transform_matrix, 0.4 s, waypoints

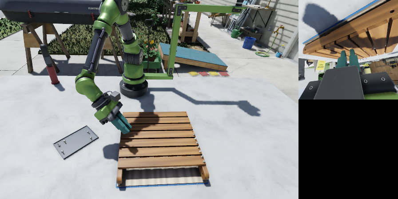R 404 -26 89, 25 62 -75, -93 37 0, 11. Camera 838 10 551, -80 8 -60, 7 100 5
matrix: -0.274 -0.929 0.248 0.404 -0.695 0.370 0.616 -0.026 -0.664 -0.003 -0.747 0.089; gripper: 0.011

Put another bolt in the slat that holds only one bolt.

matrix: -0.384 -0.728 0.568 0.393 -0.413 0.685 0.600 -0.098 -0.826 -0.004 -0.563 0.077
